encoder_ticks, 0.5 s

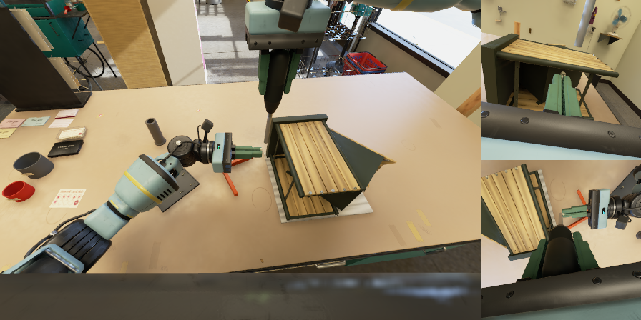R joints 135 19 -87 83 108 -102 61, 505 -65 379, 0 0 -100, -11 99 0, 36. L joints 61 19 -45 83 -59 52 -80, 514 -48 174, -1 -100 0, -100 1 0, 2. Torso joints 428. Base. Head 0 52. Camera 178 0 570, 62 0 -79, 0 -100 0
3579,2260,1062,2993,3280,892,2737,36,2740,2261,1535,2987,1381,2639,1136,2,428,0,0,2048,2047,2640

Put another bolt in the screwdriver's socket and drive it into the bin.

3576,2235,1060,2954,3269,893,2721,26,2740,2261,1535,2987,1381,2639,1135,0,428,0,0,2048,2047,2640
